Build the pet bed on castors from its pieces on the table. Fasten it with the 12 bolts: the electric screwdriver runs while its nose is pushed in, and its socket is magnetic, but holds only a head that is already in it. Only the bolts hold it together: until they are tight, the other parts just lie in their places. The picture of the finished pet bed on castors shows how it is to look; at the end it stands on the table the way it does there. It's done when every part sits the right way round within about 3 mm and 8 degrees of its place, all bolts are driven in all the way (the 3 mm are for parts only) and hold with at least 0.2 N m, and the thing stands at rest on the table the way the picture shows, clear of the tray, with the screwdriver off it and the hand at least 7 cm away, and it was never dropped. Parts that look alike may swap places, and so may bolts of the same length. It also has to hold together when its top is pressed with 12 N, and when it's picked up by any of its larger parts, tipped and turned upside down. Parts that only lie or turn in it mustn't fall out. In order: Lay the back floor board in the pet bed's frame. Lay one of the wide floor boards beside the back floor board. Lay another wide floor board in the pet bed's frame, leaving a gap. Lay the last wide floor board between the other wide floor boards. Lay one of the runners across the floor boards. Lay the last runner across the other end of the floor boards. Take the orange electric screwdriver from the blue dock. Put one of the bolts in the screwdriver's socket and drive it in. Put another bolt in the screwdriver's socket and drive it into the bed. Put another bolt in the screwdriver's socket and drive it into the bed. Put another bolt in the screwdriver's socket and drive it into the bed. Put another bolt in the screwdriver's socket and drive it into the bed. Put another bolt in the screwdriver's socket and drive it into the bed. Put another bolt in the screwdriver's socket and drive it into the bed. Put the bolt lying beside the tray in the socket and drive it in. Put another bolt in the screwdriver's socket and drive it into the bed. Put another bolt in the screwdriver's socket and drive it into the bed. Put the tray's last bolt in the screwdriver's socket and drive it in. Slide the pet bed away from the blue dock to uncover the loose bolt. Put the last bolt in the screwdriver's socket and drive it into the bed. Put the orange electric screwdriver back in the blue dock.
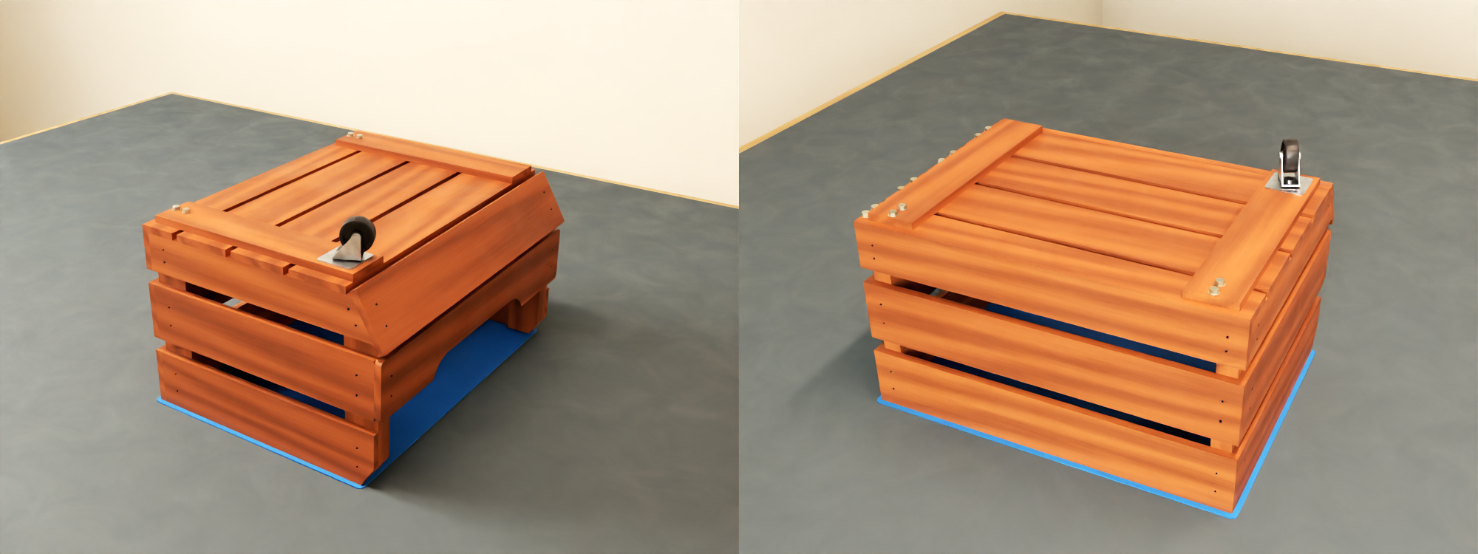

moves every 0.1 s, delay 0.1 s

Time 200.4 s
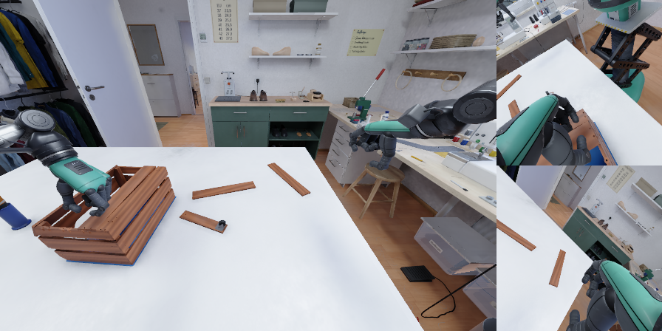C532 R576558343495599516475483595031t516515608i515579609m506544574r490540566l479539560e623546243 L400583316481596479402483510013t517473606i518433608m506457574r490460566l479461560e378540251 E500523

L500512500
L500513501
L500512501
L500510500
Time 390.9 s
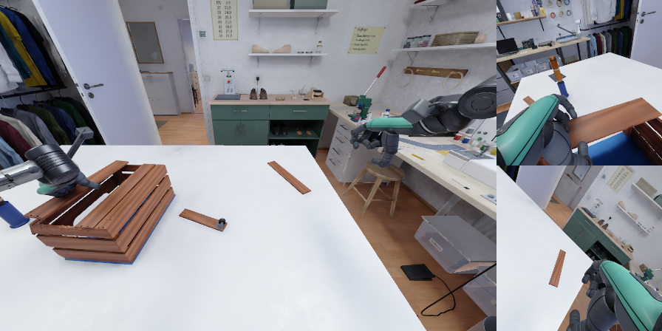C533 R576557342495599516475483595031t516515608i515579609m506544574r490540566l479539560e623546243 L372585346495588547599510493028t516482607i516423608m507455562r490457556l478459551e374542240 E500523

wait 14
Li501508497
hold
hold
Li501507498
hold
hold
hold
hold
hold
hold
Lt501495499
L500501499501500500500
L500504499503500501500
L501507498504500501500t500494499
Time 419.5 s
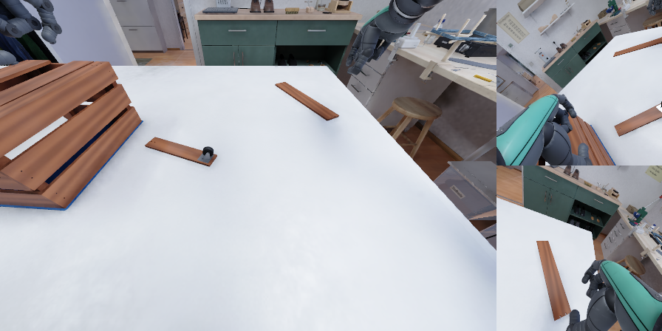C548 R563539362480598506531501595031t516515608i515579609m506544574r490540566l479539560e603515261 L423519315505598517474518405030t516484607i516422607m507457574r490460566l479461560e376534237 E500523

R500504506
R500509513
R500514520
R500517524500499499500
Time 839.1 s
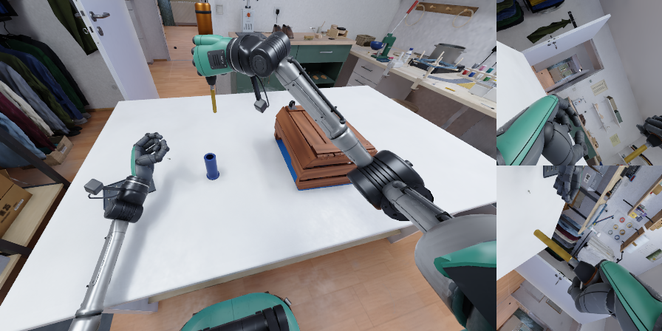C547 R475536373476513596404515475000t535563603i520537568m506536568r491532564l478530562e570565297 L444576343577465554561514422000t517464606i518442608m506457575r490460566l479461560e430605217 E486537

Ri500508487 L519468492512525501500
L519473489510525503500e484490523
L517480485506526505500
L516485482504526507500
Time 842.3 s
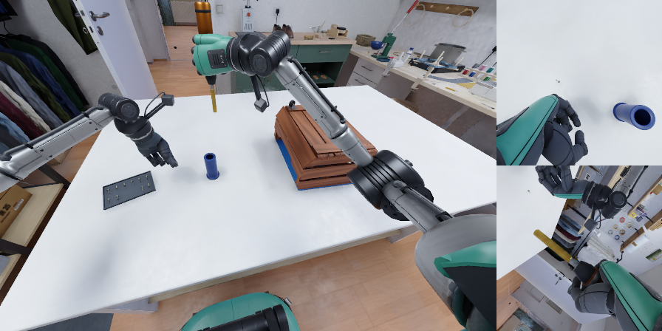C547 R475536373476513596404515475000t535563603i520537568m506536568r491532564l478531562e570565297 L443603336545584469549448430000t517464606i518442608m506457575r490460566l479461560e396554257 E486537

L474499519510486522500
L474500519510486522500
L475500519510486521500
Rr498511488 L476499518509487521500
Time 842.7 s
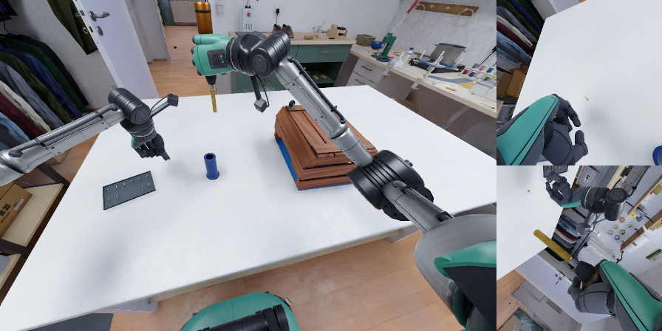C547 R475536373477513596404515475000t535563603i520537568m506536568r491532564l478531562e570565297 L431603346521597489575477438000t517464606i518442608m506457575r490460566l479461560e399551260 E486537

L481500514507490517500
L487500509505493512500
L493500505503496506500
hold
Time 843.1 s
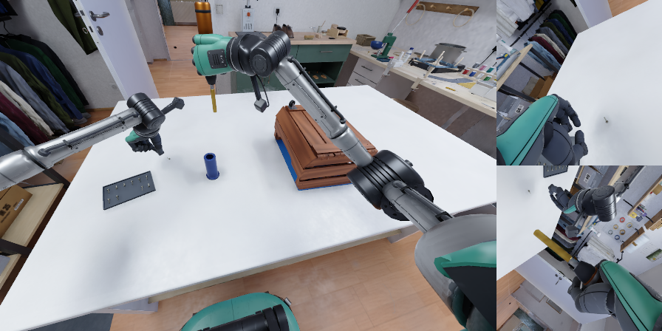C547 R475536373477513596404515475000t535563603i520537568m506536568r491532564l478531562e570565297 L423603351500600500585500447000t517464606i518442608m506457575r490460566l479461560e402551263 E486537

Ri501508487
Rm499510490
hold
hold
hold
hold
hold
hold
hold
hold
hold
Rm500511491
hold
hold
hold
Rr499511488l499511485
hold
hold
Ri500508487
hold
hold
hold
hold
Rm499511491
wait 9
Rm500510490l500511486
hold
hold
Rl499511486
hold
hold
hold
hold
Rr498511489
hold
Rm499511491
hold
hold
hold
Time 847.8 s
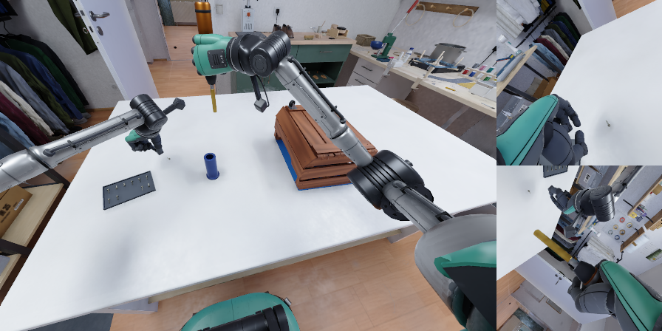C547 R475536373476513596404515475000t535563603i520537568m506536568r491532564l478531562e570565297 L423603352500600500585500448000t517464606i518442608m506457575r490460566l479461560e402551263 E486537

hold
hold
hold
hold
Rr499511488
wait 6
Ri501508487
Rm500510490
hold
hold
Rr498511488
hold
Rm500511491
hold
L500500499
L500502499
L500505499499501500500
L501509499497504499500e500499500
L502513498495508497500
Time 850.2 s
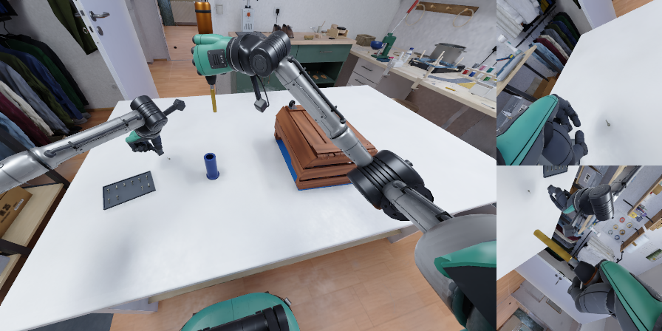C547 R475536373476513596404515475000t535563603i520537568m506536568r491532564l478531562e570565297 L423605351500600499585499447000t517464606i518442608m506457575r490460566l479461560e402551263 E486537

L503516497490515493500
L504518496486521490500
L504516497486526489500
Rm499511491 L505514498488528488500
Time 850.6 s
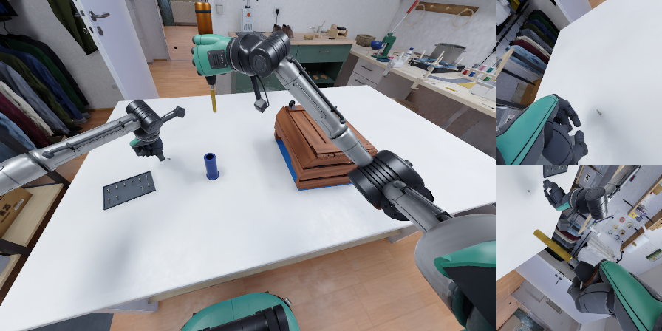C547 R475536373476513596404515475000t535563603i520537568m506536568r491532564l478531562e570565297 L425612350508598482569482430000t517464606i518442608m506457575r490460566l479461560e402553263 E486537

Ri500508487l499511487 L504511500492529487500
L504508502496529486500
L502505506500529486500
L500502509504529486500
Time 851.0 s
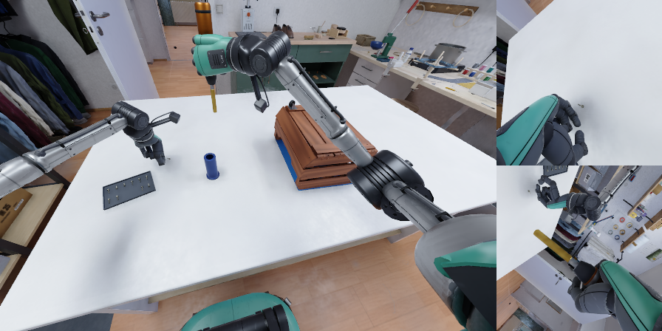C547 R475536373476513596404515475000t535563603i520537568m505536568r491532564l478531562e570565297 L427616350515593467530464412000t517464606i518442608m506457575r490460566l479461560e403555262 E486537

L497499512510528488500
L494497515514527489500
L489495519518524491500
L486494521520521493500
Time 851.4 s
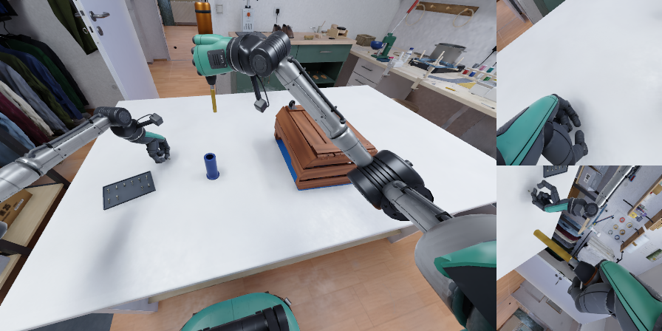C547 R475536373476513596404515475000t535563603i520537568m505536569r491532564l478531562e570565297 L425616356519595474487476404000t517464606i518442608m506457575r490460566l479461560e404558262 E486537

Rm500510490l499511486 L486497518518515496500
Rr499511488 L489501513514510498500
L495504506508505499500
L498504502
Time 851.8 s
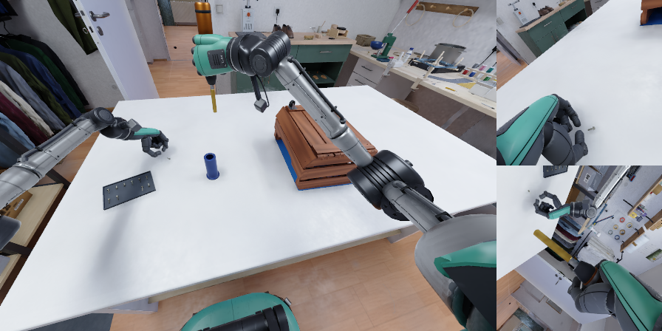C547 R475536373476513596404515475000t535563603i520537568m506536568r491532564l478531562e570565297 L420615363521597492467499406000t517464606i518442608m506457575r490460566l479461560e406560262 E486537

hold
hold
L500500500
hold
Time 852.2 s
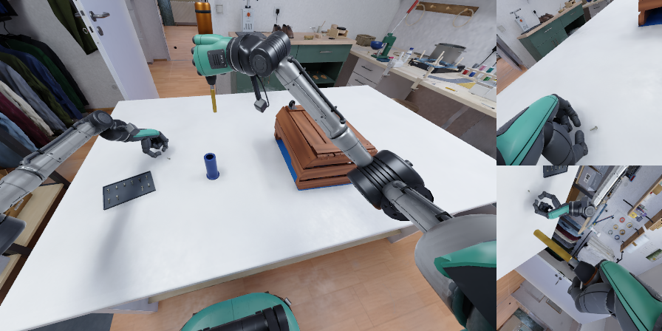C547 R475536373476513596404515475000t535563603i520537568m506536568r491532564l478531562e570565297 L420617364521597493467500406000t517464606i518442608m506457575r490460566l479461560e406560263 E486537

hold
hold
L500499499
hold
hold
hold
Rm499511491
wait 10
Rr498510487
Ri501508487
hold
hold
Rm500510490
Rr499511488
hold
hold
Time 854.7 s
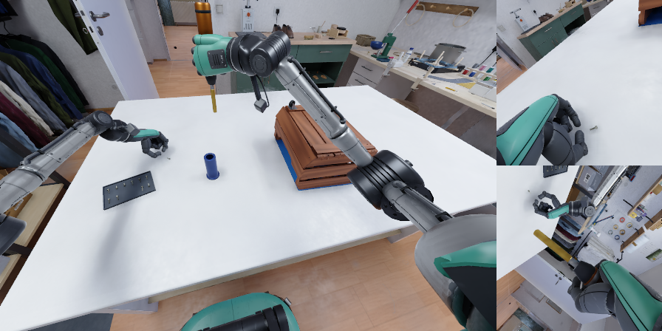C547 R475536373476513596404515475000t535563603i520537568m506535568r491532564l478531562e570565297 L420617364521597493467500406000t517464606i518442608m506457575r490460566l479461560e406560263 E486537

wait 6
Rl499511485
L500499499501501500500
L502501499501503500500
L505504498500505500500
L508506497500507499500
Rm499511491 L509507497500509500500
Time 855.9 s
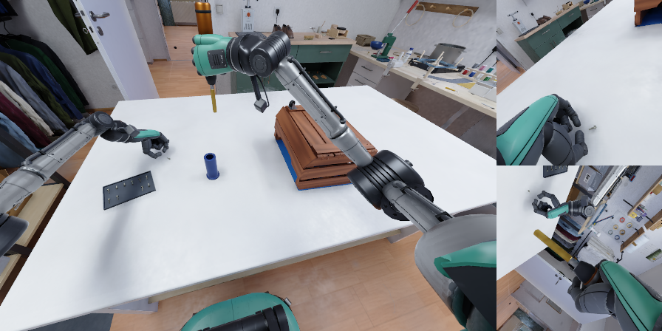C547 R475536373476513596404515475000t535563603i520537568m506535568r491532564l478530561e570565297 L421618363521597492462501408000t517464606i518442608m506457575r490460566l479461560e408561264 E486537

Rl499511486 L507507497500508500500
Ri500509487r498511489 L506506497500506500500
Rm500511491 L503505498
L502505499
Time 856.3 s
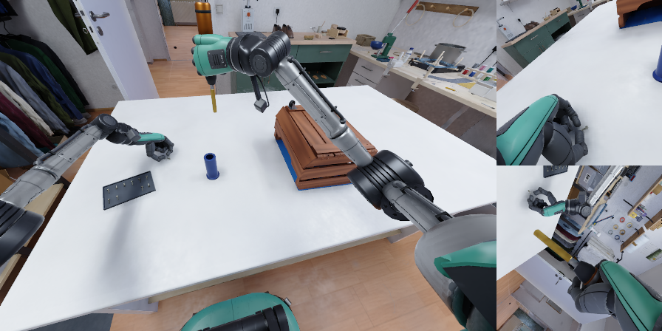C547 R475536373477513596404515475000t535563603i520537568m505536568r491532564l478530561e570565297 L424621362520597490453501412000t517464606i518442608m506457575r490460566l479461560e411561265 E486537

L500504500
L499503500
L500501500
hold
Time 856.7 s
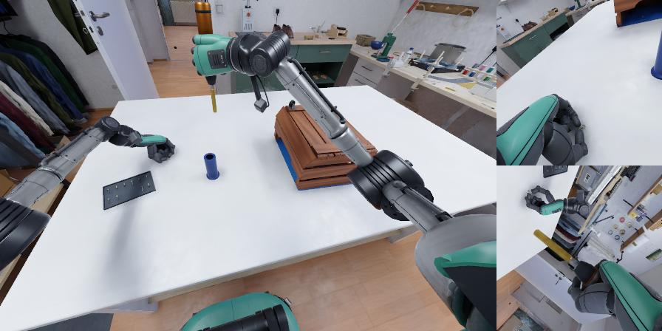C547 R475536373476513596404515475000t535563603i520537568m506536568r491532564l478530561e570565297 L424623362520597490453501412000t517464606i518442608m506457575r490460566l479461560e412561266 E486537

hold
hold
hold
hold
Li500499500
hold
hold
Rr499511488 L500500499
L500501499
Lt501501501
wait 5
Lt500502501i499501500
hold
hold
L500500499t500498501i500504500
Ri501508487 Lt500496500i501505500
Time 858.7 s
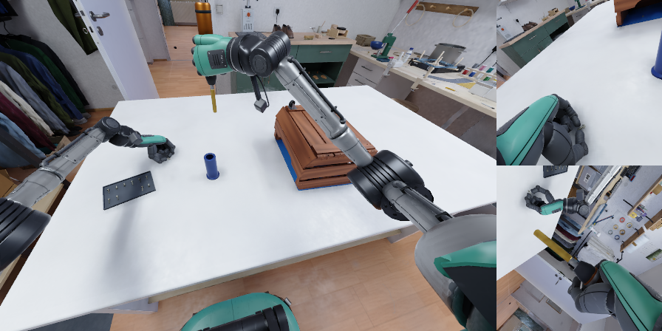C547 R475536373476513596404515475000t535563603i520537568m506536568r491532564l478530561e570565297 L424623362520597490453501412000t518464606i518442608m506457575r490460566l479461560e412561266 E486537

Li501505500
Li501505500
Lt500497500
L500500500
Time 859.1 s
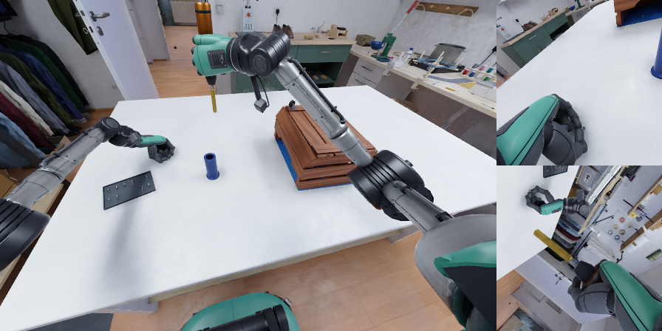C547 R475536373476513596404515475000t535563603i520537568m506536568r491532564l478530561e570565297 L424623362520597490453501412000t518461606i519447608m506457574r490460566l479461560e412561266 E486537

Lt500500499i500501499m500500499
Rm499510491 Lt500498498i500504497m500500497r500500497l500500498
Ll501500497
Rl500511487 Lt501497499i501504498m500500497r500500497
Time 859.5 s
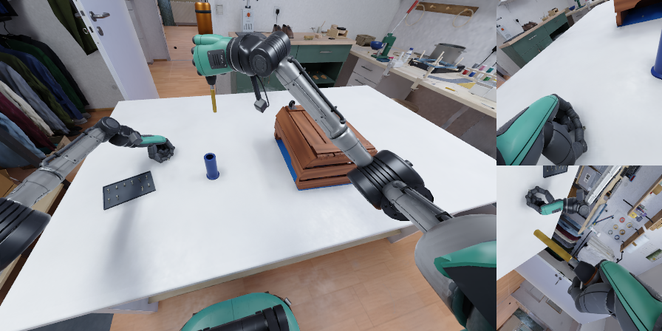C547 R475536373476513596404515475000t535563603i520537568m505536568r491532564l478530561e570565297 L424623362520597490453501412000t518461606i519448608m506457573r490460565l479461559e412561266 E486537

Lm500500497r500500497l501500497
Lm500500497r500500497
Lm500500497l500500498
Lm500500497r500500497l500500498
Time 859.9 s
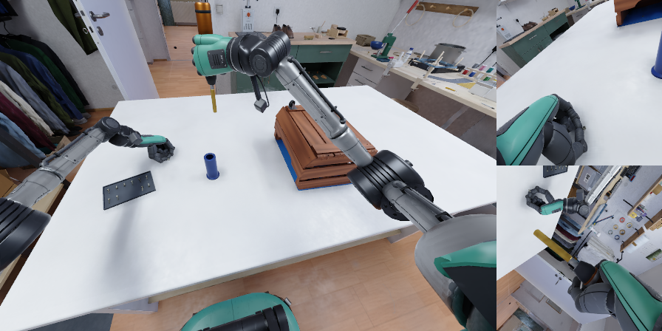C547 R475536373476513596404515475000t535563603i520537568m505536568r491532564l479531562e570565297 L424623362520597490453501412000t518461606i520448608m506457569r490460561l479461555e412561266 E486537

Rl499511486 Lm500500497r500499498l500499498
Lr500499498e508508500
Lm500499498l500499499
L501500499r500499499l500499499
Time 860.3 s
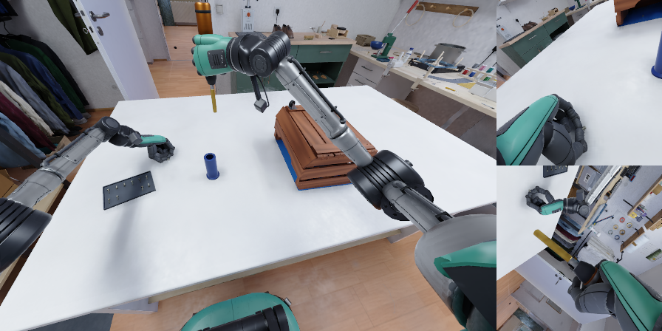C547 R475536373476513596404515475000t535563603i520537568m505536568r491532564l478531562e570565297 L424623362520597490453501412000t518461606i520448608m506457566r490459559l479460553e414563266 E486537

hold
Lr499499499
Rm500510490
Rr498511488
hold
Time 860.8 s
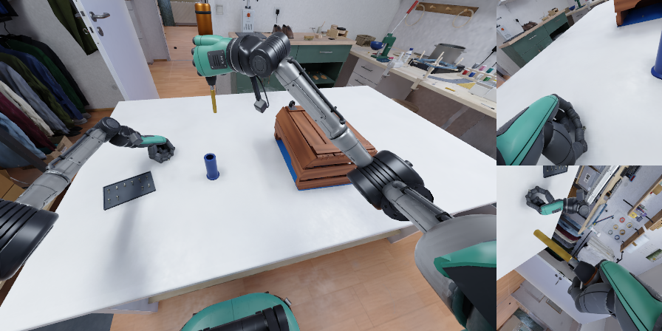C547 R475536373476513596404515475000t535563603i520537568m506535568r491532564l478531562e570566297 L424623362520597490453501412000t518461606i520448608m506456565r490458558l479459552e414563266 E486537

hold
hold
hold
hold
Ri500509488
Rm499511491
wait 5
R499500499
R493502498l498511486 L500498499
R484505496 L500496499
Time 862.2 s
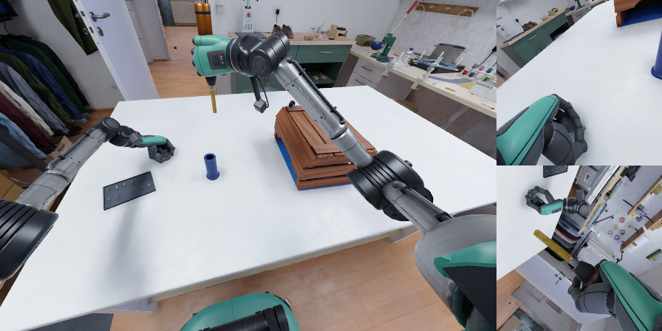C547 R473536373476513596404515475000t535563603i520537568m505536568r491532564l478531562e569566297 L424623362520597490453501412000t518461606i520448608m506456565r490458558l479459552e414563266 E486537

R472509493i501508487 L500492500t500497498
R463513490m500510490 L500488500500499498500
R457515489 L500483498500498495500
R455516488r499511488l499511487 L500483496500495490500
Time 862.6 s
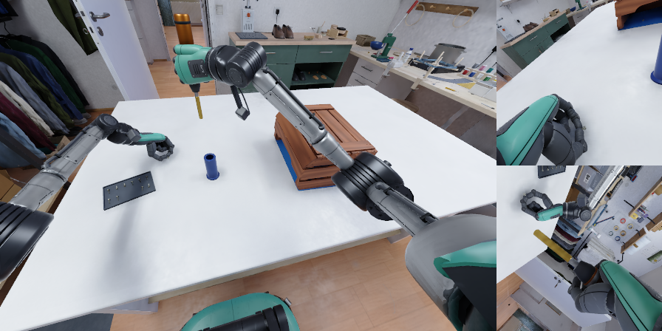C547 R459542370477513596404515475000t535563603i520537568m505536568r491532564l478530561e559568297 L424618362523597490454502411000t518461606i520448608m506456565r490458558l479459552e412563265 E486537

R455516488 L501485494500492484500
R456515488e469500499 L501488493500490480500
R456515489l500511486e471496500 L502489493500490478500
R460514490m500511491 L503489492500489477500
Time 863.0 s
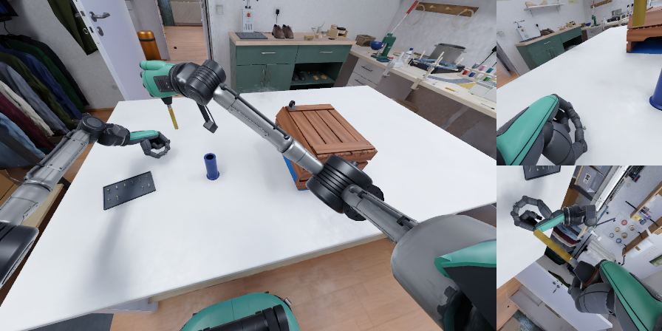C547 R441548366477513596404515475000t535563603i520537568m505535568r491532564l478531561e546569297 L426612360548587495468512406000t518461606i520448608m506456565r490458558l479459552e407568259 E486537

R469513491499500500500 L503490492500489477500
R479510493 L503490492500489477500
R490506496 L504491492500489477500
L505491491500489477500
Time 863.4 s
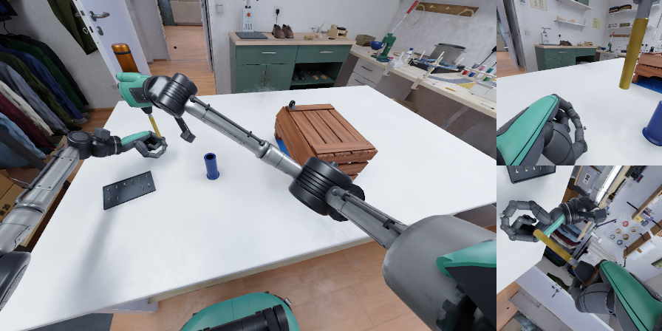C547 R431553363477513596404515475000t535563603i520537568m506536568r491532564l478531561e538569295 L428607357574567505489520403000t518461606i520449608m506456565r490458558l479459552e405577250 E486537

R501500499 L505491491500489477500
L505491492500489476500e502520477
L505491492500489476500
Rr499511489 L506492491500489477500
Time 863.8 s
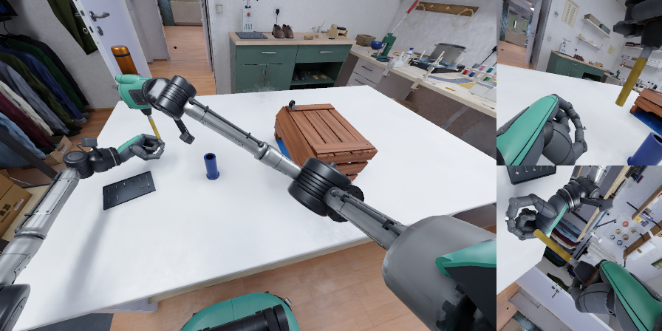C547 R431553363477513596404515475000t535563603i520537568m506536568r491532564l478531561e538569295 L430603354590539518511519403000t518461606i520449608m506456565r490458558l479459552e406585240 E486537

L506492491500489477500
L507491491500489477500
L507491491500489477500
L507491491500489477500
